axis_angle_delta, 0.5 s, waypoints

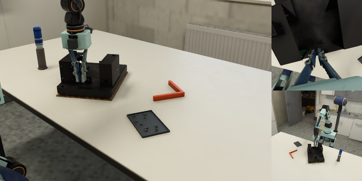R 418 -66 83, 3 0 -100, 54 -84 1, 10. Base. Camera -203 -953 514, 66 62 -42, 69 -73 0

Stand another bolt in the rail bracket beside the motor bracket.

position: 0.1 -0.8 4.9; rotation: 1.00 -0.03 0.00 0.7
base: 0.0 0.0 0.0
